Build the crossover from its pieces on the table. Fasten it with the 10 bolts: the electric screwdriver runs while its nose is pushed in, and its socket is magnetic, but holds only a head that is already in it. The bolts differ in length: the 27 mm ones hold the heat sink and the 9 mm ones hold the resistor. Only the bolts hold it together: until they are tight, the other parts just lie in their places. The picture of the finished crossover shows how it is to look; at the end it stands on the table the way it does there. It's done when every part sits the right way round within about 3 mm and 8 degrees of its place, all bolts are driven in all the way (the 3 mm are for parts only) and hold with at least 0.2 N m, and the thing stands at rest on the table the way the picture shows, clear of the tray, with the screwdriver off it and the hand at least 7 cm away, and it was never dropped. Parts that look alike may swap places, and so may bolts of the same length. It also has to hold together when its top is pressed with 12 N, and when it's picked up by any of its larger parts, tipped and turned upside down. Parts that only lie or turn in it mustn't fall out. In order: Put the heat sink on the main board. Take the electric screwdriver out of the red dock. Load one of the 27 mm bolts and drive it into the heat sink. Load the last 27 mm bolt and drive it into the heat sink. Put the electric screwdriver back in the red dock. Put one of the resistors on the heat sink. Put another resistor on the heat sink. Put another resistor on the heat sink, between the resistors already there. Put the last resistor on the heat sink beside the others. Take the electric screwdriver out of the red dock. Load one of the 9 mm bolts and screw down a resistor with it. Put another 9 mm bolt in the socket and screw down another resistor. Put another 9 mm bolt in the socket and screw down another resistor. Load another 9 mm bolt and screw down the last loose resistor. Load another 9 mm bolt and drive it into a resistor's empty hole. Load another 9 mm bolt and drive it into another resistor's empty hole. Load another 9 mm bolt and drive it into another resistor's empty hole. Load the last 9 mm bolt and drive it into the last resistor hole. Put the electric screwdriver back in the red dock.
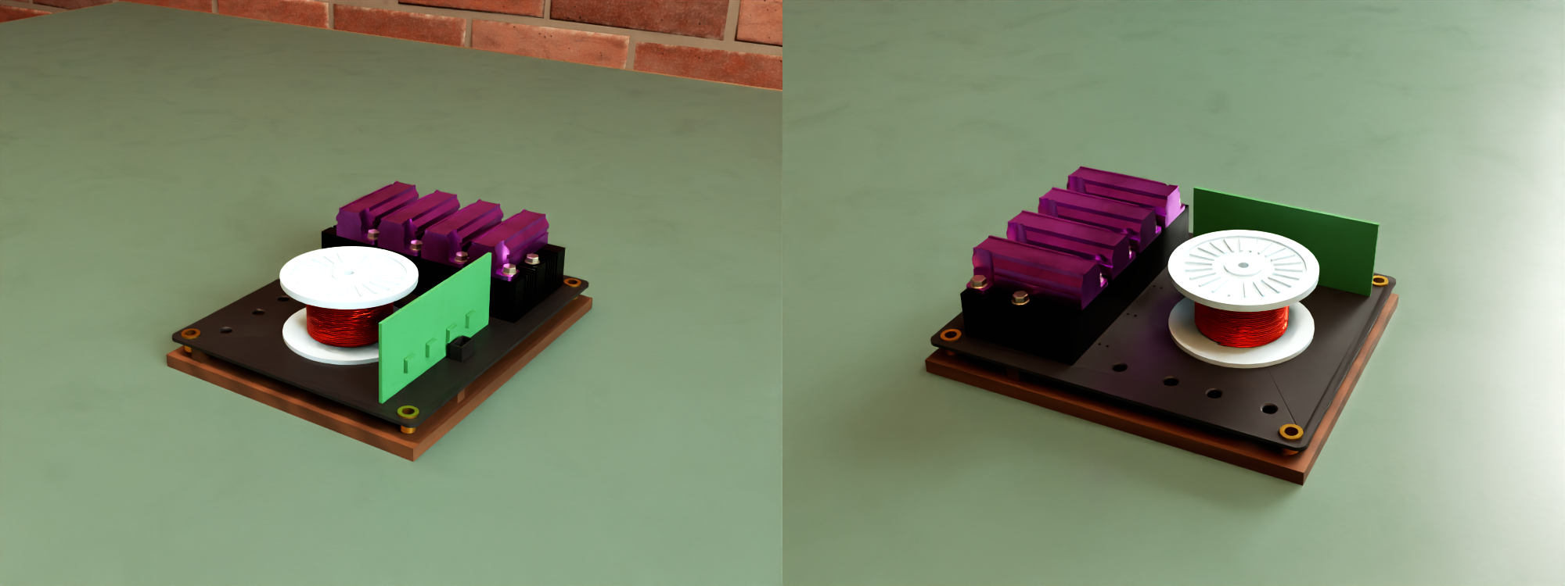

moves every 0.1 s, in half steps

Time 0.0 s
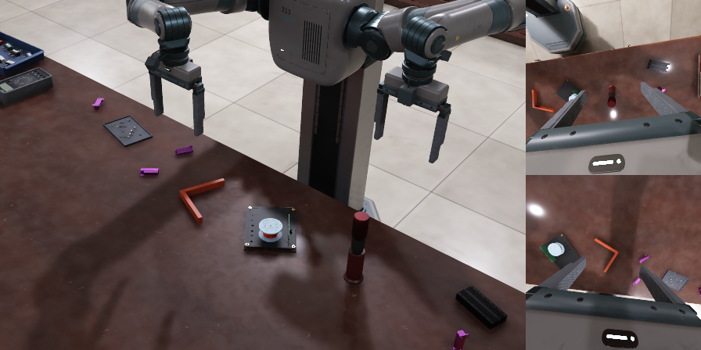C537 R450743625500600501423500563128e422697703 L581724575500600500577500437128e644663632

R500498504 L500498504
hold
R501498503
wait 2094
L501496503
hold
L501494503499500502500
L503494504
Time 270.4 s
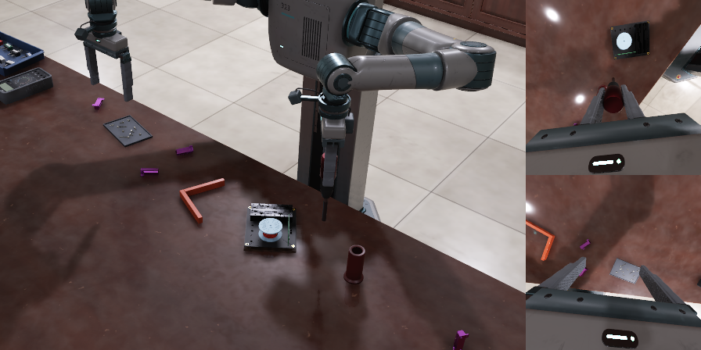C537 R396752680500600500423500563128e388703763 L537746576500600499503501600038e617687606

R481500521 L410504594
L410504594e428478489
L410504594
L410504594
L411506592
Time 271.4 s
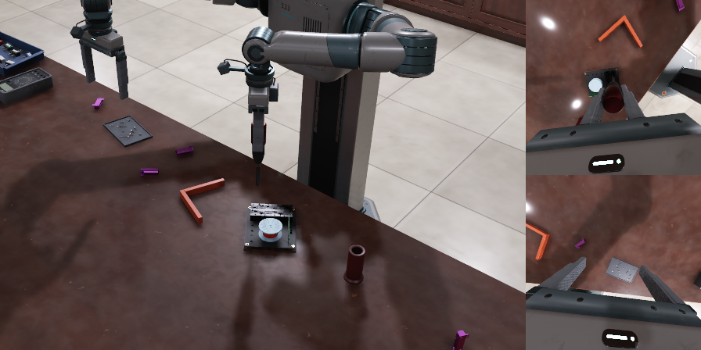C537 R394752683500600501423500563128e388703766 L498750615500600499503501600038e582678604

L410502591
L412502586e393488522
L421504579
R503498502 L430504571
L450502557
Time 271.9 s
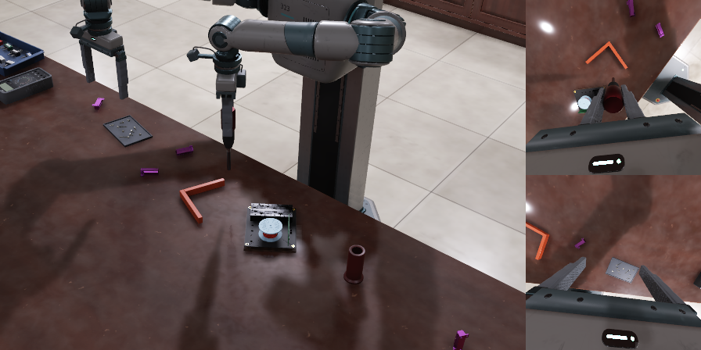C537 R394752683500600501423500563128e388703766 L479751633500600499503501600038e560675608

L466500540
hold
L495498509
hold
hold
hold
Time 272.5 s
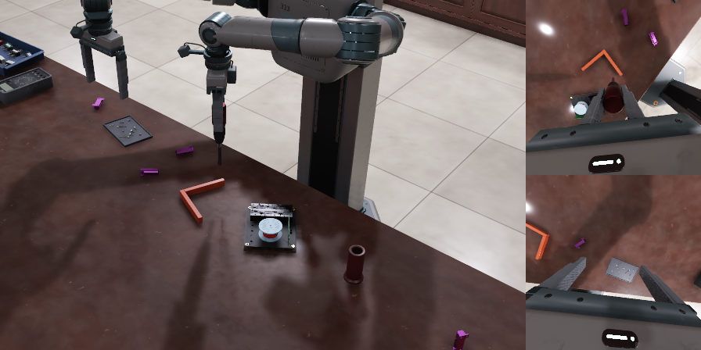C537 R394752683500600500423500563128e388703766 L474752638500600500503500600038e554675610

hold
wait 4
B500507500
B500520500
B500535500
B500548500
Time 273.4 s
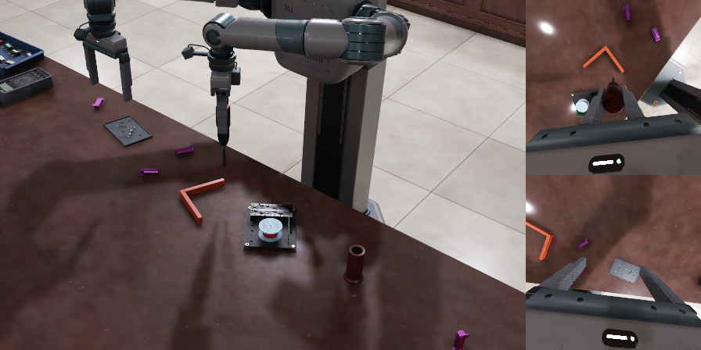C537 R399753679500600500423500563128e393703761 L479752634500600499503501600038e560675605

B499557500
L504496500 B499561500
B500559500
B500553500
B500543500
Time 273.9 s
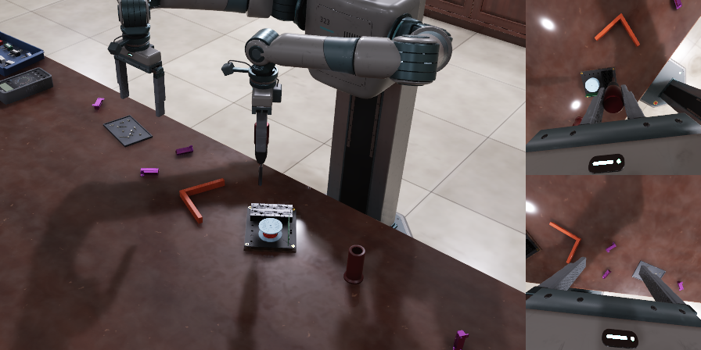C537 R423752659500600501423499563128e416703742 L503752614500600500503500600038e583675587

B500530500
B500514500
hold
hold
hold
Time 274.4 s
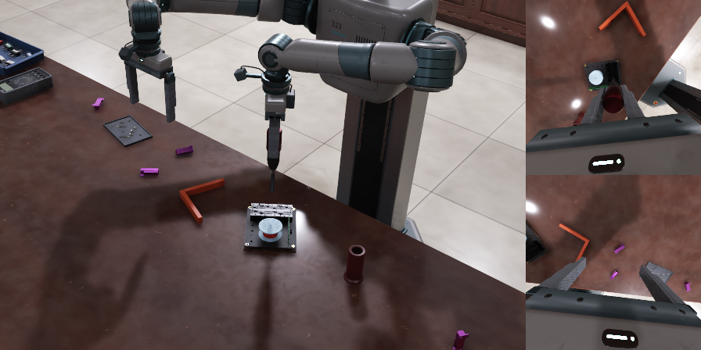C537 R428753655500600500423500563128e422703738 L509752610500600500503500600038e589675582

hold
hold
hold
hold
hold
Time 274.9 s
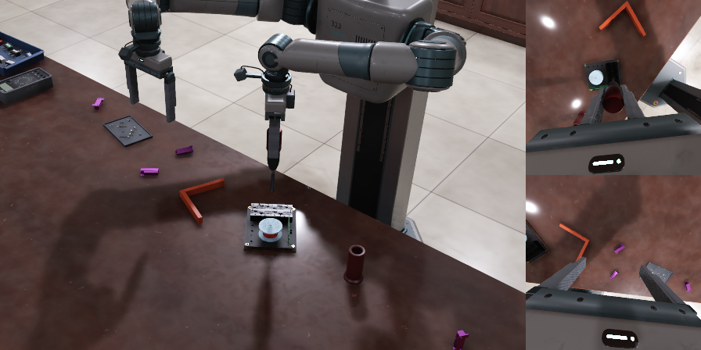C537 R429752655500600501423500563128e422703737 L509752610500600500503500600038e589675582

hold
hold
hold
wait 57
R502498501500500500460
R499502506500502500460 L497494505
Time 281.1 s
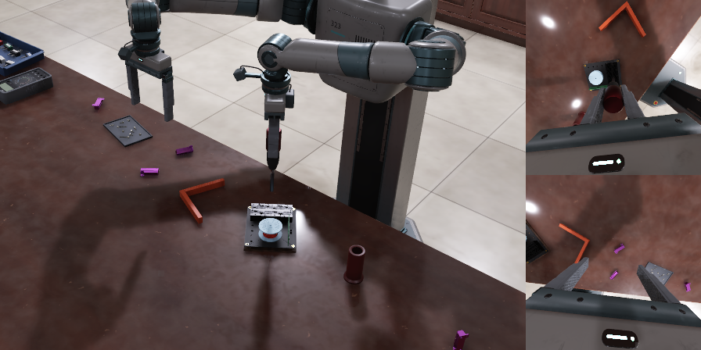C537 R429752655500600500423500563101e422703738 L509752610500600500503500600038e589675582

R496508516500504500460 L490490513
R485520535501510498460 L476480526
R474532554502516497460 L463472541
R462544575502524497470 L448464556
R453556591503528495500 L438460566
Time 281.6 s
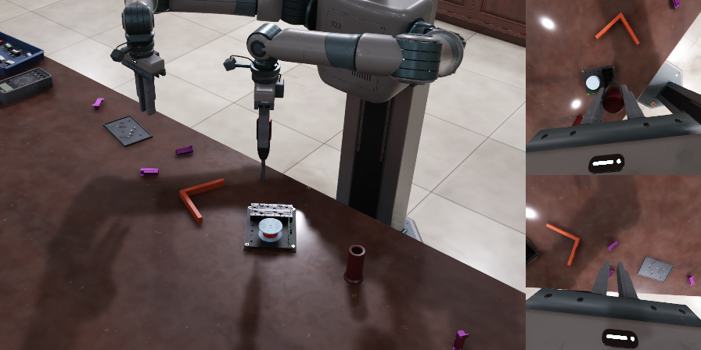C537 R423759664502600501430500571018e421707746 L501748617500600500503500600038e582673585

R449562598503530495500 L433458566500498500500
R449564600503530495500 L436460560
R449564600503530495500 L450468548
R451562599505530496500 L468476532500500500500
R451562599505532496500 L485484519
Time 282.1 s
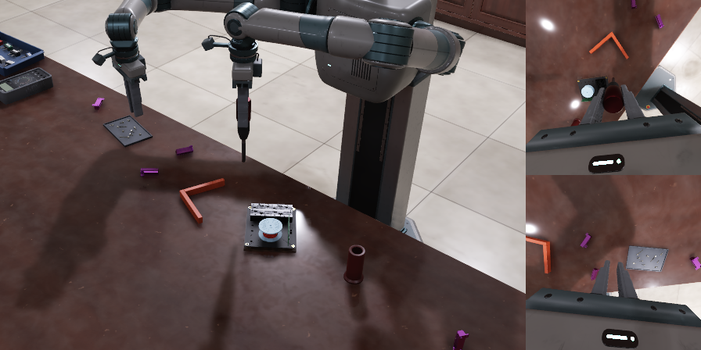C537 R412773686507600503447501585018e422714766 L490741628501600499502500600038e568669594

R452562597505532496500e514518577
R450564601503532495500
R449564602503530495500
R450566601503530495500
R450566593503528495500 L503498499
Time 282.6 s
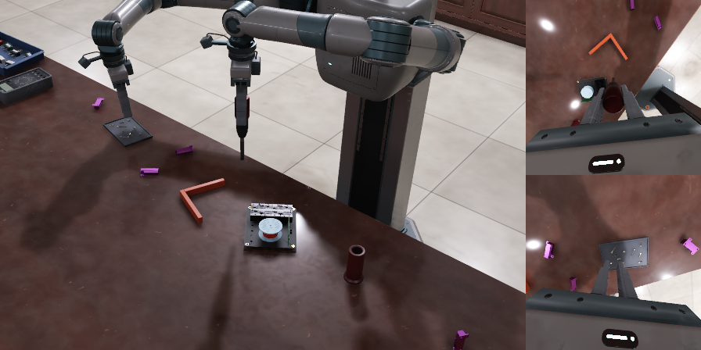C537 R400788707512599503469501595018e425718782 L489741628501600500502500600038e567668595

R459564578504524497500
R468560560503520499500
R480554539503514499500
R490546522
R498534508
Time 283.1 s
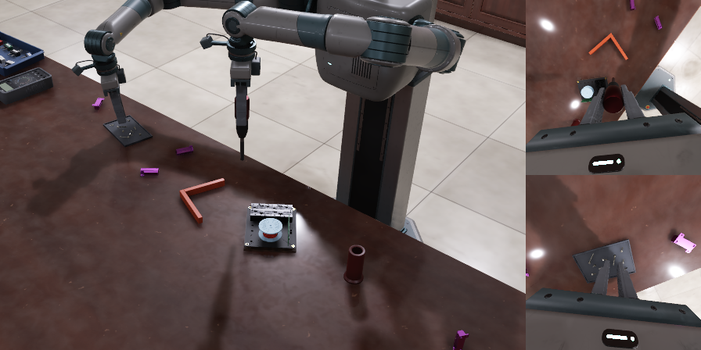C537 R394800717514599503480499598018e427721788 L489741628501600500502500600038e567669595

R501522503
R503510499499500502500
hold
hold
hold
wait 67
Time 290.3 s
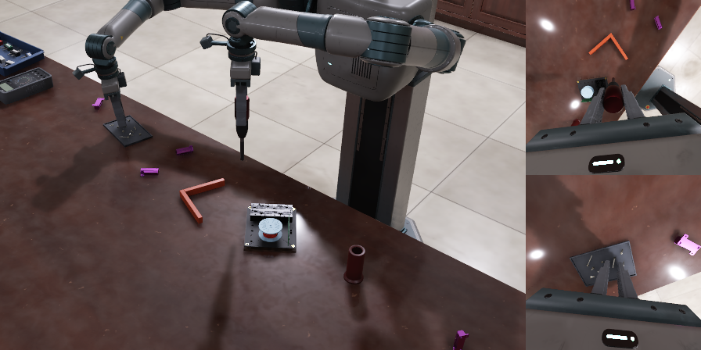C537 R394803717514599503480500598018e427722788 L489741628501600500502500600038e567668595

R502498501500500500491
hold
hold
R503500499
R503502499
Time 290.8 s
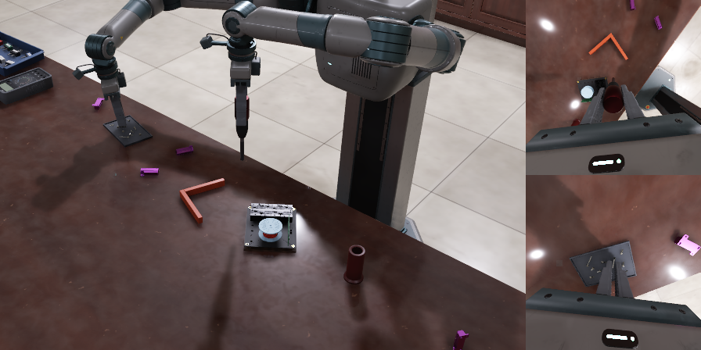C537 R394803717514599503480500598007e427722788 L489741628501600500502500600038e567668595

R503506499
R502510501
R503512502
R503510499
R503506499
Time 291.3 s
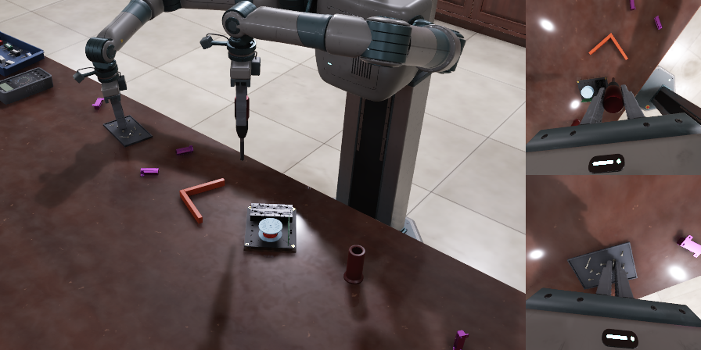C537 R394806717514599503480500598007e427722788 L489741628501600500502500600038e567668595

hold
hold
R504498500500500500493
hold
hold
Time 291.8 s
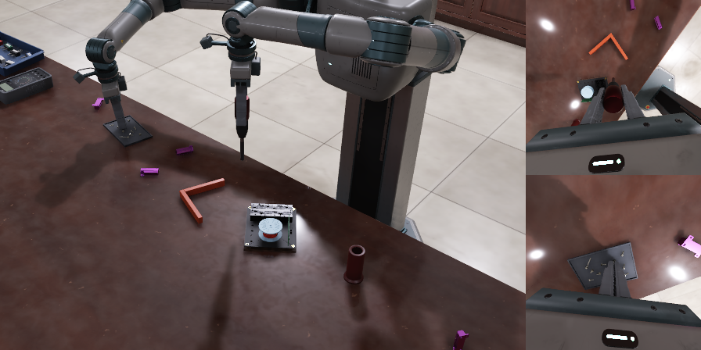C537 R394806717514599503480500598001e427723788 L489741628501600500502500600038e567669595

R502500501
hold
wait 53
R502496501
R504490500
R504478500
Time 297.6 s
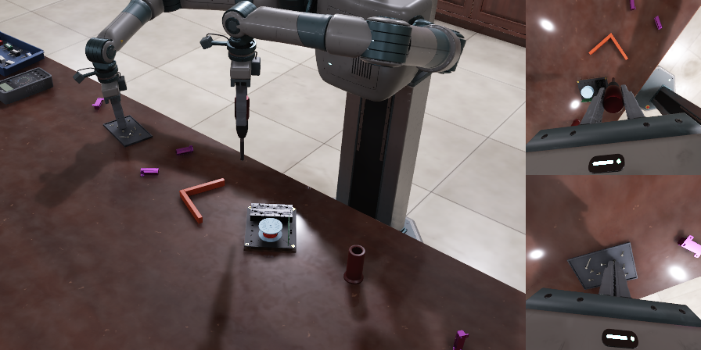C537 R394806717514599503480500598001e427723788 L489741628501600500502500600038e567669595

R505464498499498502500
R508454493495496502500
R517454487490492501500
R531462474484486500500
R544474463478478499500
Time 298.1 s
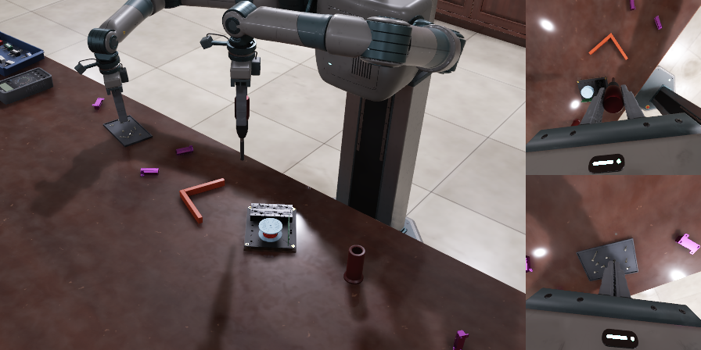C537 R396798715513599499476504597001e428720791 L489741628501600500502500600038e567668595

R555482451472474500500
R559486444468470500500
R561488440465470501500
R562490439465468501500
R563492441465468501500
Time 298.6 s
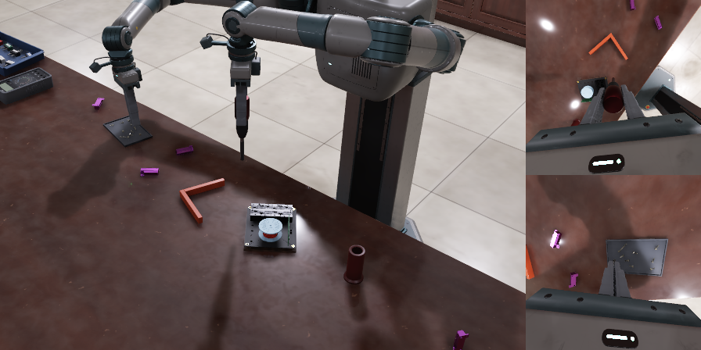C537 R408795703515597480456525586001e430720796 L489741628501600500502500600038e567669595

R565490442464470503500
R565490442465470505500
R565490442463472509500
R564488444464472512500
R563488446464472512500
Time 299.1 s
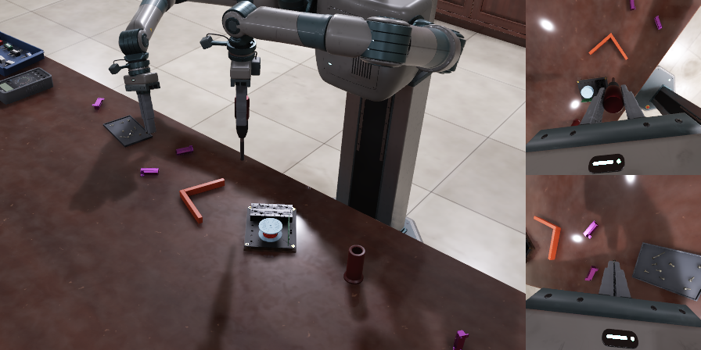C537 R422794691517590459437542566001e432721800 L489741628501600500502500600038e567669595

R563488446464472512500
R564490444464472512500
R564488444464474514500
R564488444463474516500e500504500
R564486444464476519500
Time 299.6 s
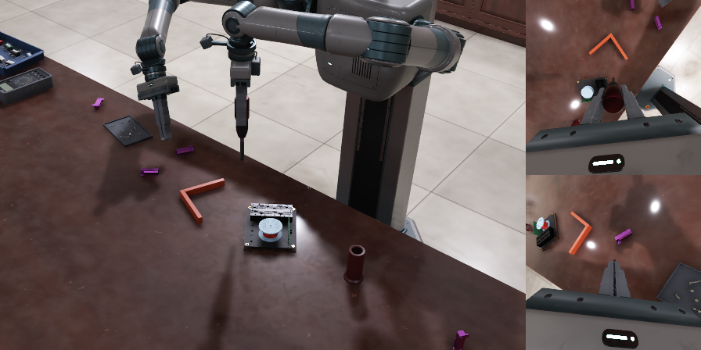C537 R435792679519578441422549539001e433722802 L489741628501600500502500600038e567669595

R562486443463478521500
R564486444463480521500
R564486444463480521500
R564486444462480522500
R561486445464482523500
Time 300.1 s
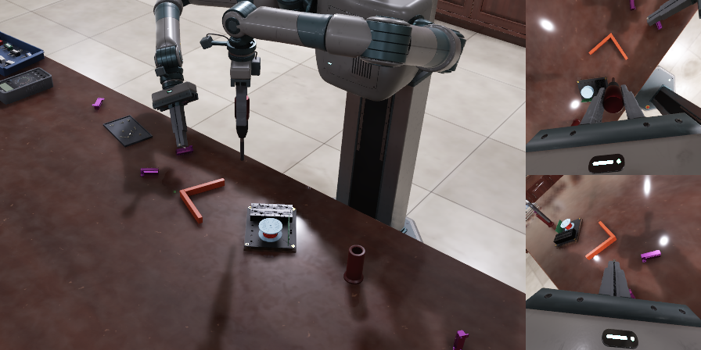C537 R447789667519563425411543513001e433725800 L489741628501600500502500600038e567668595

R561488445463482525500
R563486446465484526500
R562486448465486526500
R562486450466488524500
R561486449465490526500 L500496504
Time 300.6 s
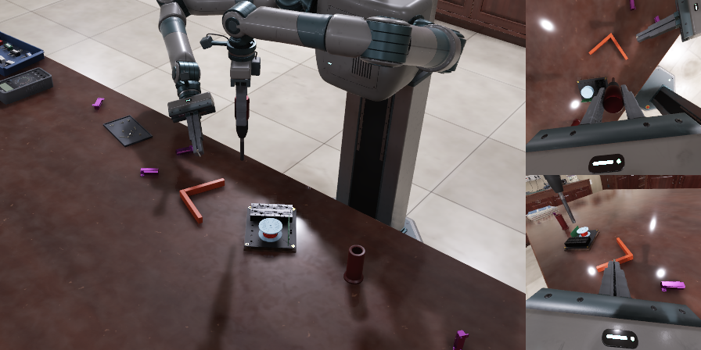C537 R460787655519545413404526493001e432735795 L489741628501600500502500600038e567668595

R562484448464490528500 L493498512
R556484449466492527500 L480500528
R548486456469494526500 L464502544
R538488464475496520500e537596484 L451504558
R530492476480496514500 L444508563
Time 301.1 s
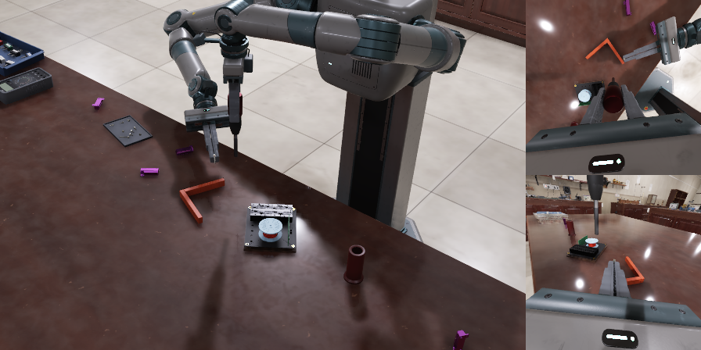C537 R471785645518527405402505483001e438756791 L483742634501600500502500600038e560669599

R520494484488498509500 L449514558
L461516545
L477516528
L490512513
L498508503
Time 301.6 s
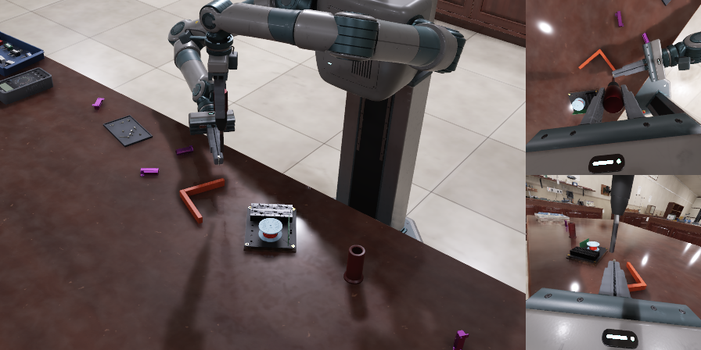C537 R473784643518523404402500482001e441763790 L475745643501600500502500600038e551671606

hold
hold
hold
L503496502
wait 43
R504496500
R507494499
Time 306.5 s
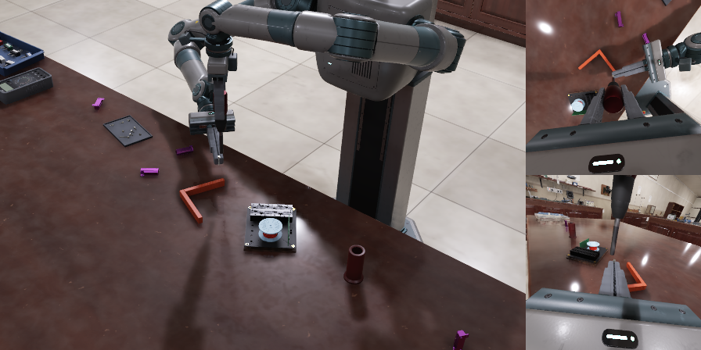C537 R473784643518523404402500482001e441763790 L475746643501600500502500600038e551672606

R509490500e504510497
R512486500
R513486501
R512484500
R509486500
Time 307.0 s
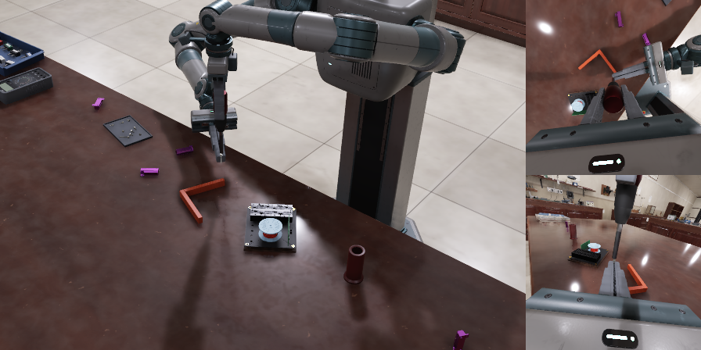C537 R475782643518523404402500482001e441764790 L475746643501600500502500600038e551672606

hold
R503492502
hold
hold
hold
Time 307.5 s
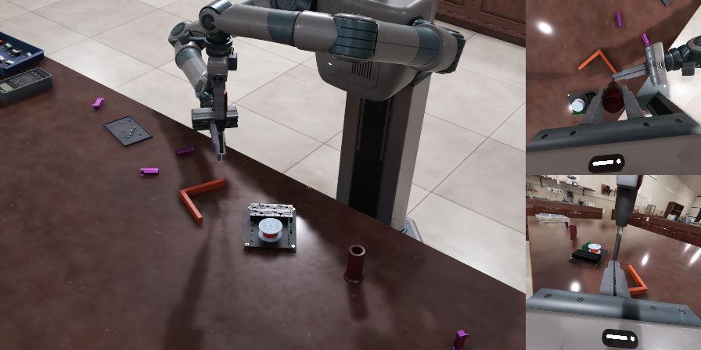C537 R475781643518523404402500482001e441764789 L475746643501600500502500600038e551672606

R503494499497500501500
hold
hold
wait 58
R503498502
hold
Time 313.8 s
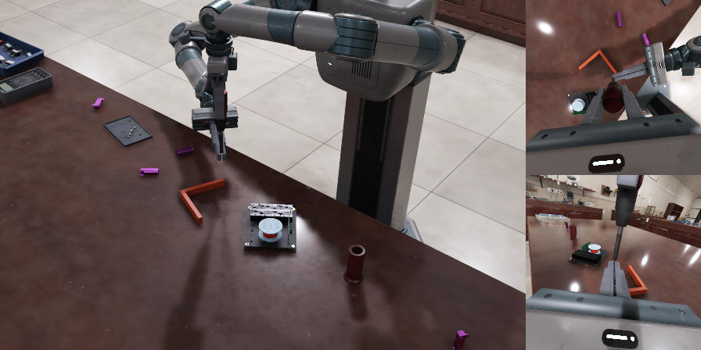C537 R475781643517522404402500482001e441764789 L475746643501600500502500600038e551672606

R504500500
hold
hold
R502496501
hold
R501494503
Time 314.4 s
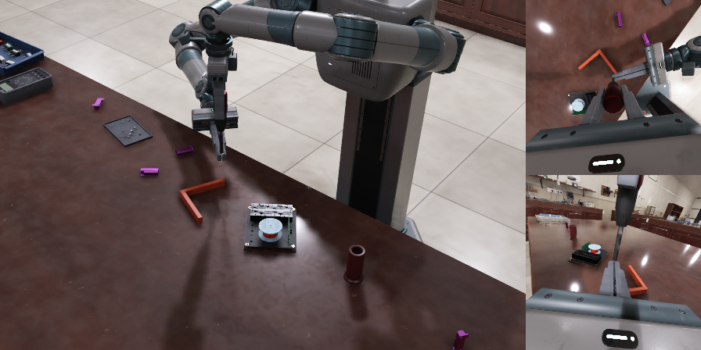C537 R476781643517522404402500482001e441764790 L475746643501600500502500600038e551672606

hold
hold
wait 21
R502498501
hold
R502500501
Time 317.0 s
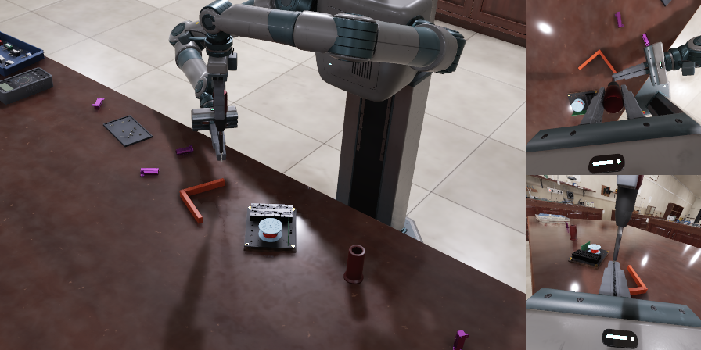C537 R475781643518522404402500482001e441764790 L475746643501600500502500600038e551672606

hold
R503498499
R503496499
R503494499
hold
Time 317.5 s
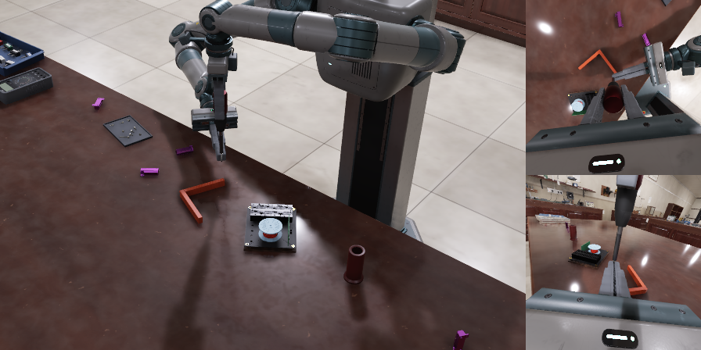C537 R475781643517522404402500482001e441764790 L475746643501600500502500600038e551672606

hold
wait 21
R502500501
R504502500498502499500
R503506499500510500500e532548504
R501508498500520500500e563588506
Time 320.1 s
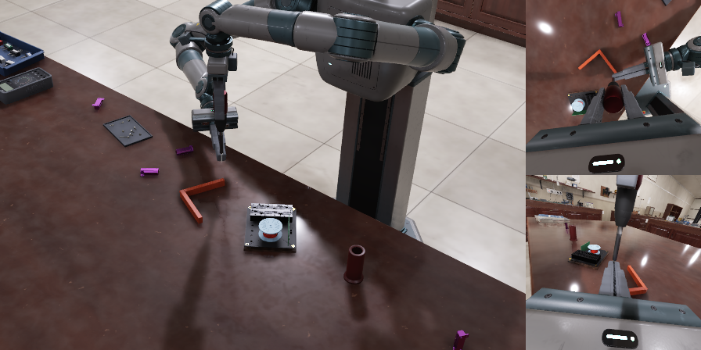C537 R475781643516522404401500483001e443766790 L475746643501600500502500600038e551672606

R498508499500532500500e603632501
R496506500499540502500e640660492
R492504502499542502500e667668477
R492504502500540500500e686660463
R494504503500536500500e702646446
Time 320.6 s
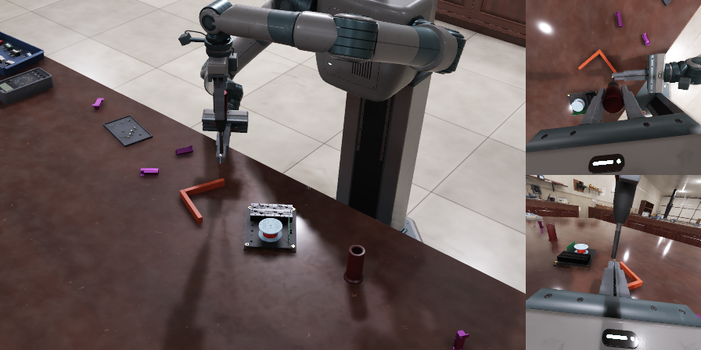C537 R474783643492522403400500508001e470796788 L475746643501600500502500600038e551672606

R494506503500532500500e702622435
R494504503501524498500e668588438
R496502503501516498500
hold
hold
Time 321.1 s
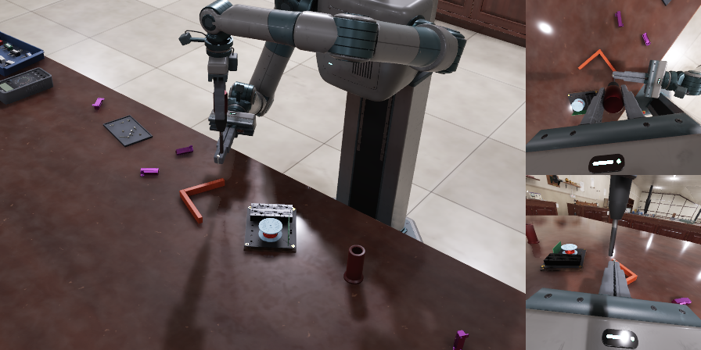C537 R473784643477522405403501524001e500814778 L475746643501600500502500600038e551672606

R502498501
hold
hold
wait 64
R502500501
R502504501
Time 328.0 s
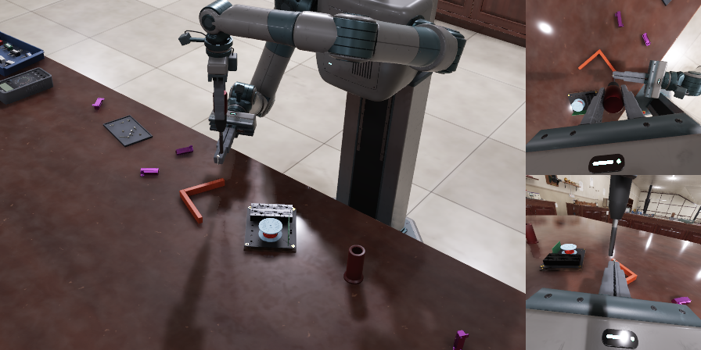C537 R473784643477522405403501524001e501814778 L475746643501600500502500600038e551672606

R499504502
hold
hold
hold
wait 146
R504498500500498500500
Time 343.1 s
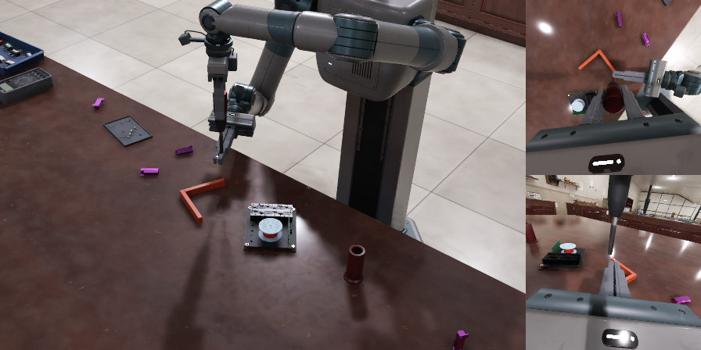C537 R472785643477522405403501524001e500813779 L475746643501600500502500600038e551672606

R504498500500494500500
R504498500500486500500
R504498500501480503500
R504496500501474503500e394446541
R507496499499470502500e376430545
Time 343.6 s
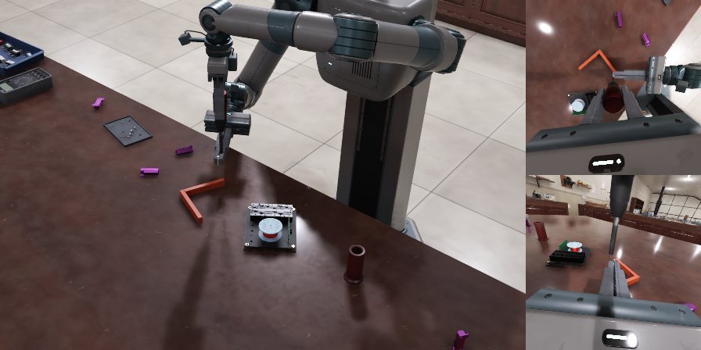C537 R473785643488522403401500512001e490808783 L475746643501600500502500600038e551672606

R507496499499468502500e363412544
R507496499500468500500e361400539
R504496500500470500500e371396529
R503496502500476500500
R503496502500482500500
